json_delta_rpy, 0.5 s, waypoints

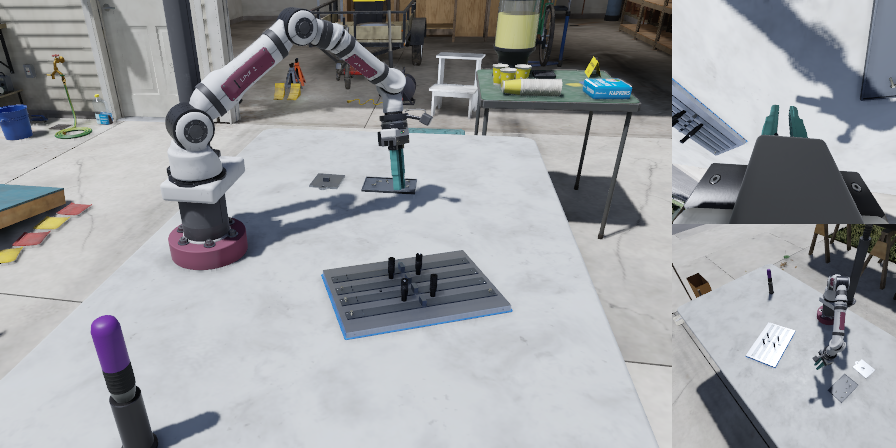R 402 255 837, 13 -27 -95, 33 92 -21, 14. Camera 501 -946 1355, -19 87 -46, 98 20 -3

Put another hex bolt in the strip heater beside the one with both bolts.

{"arm": {"position": {"x": -68.8, "y": 146.1, "z": -27.6}, "rotation": {"roll": 16.6, "pitch": 13.8, "yaw": 28.8}}}
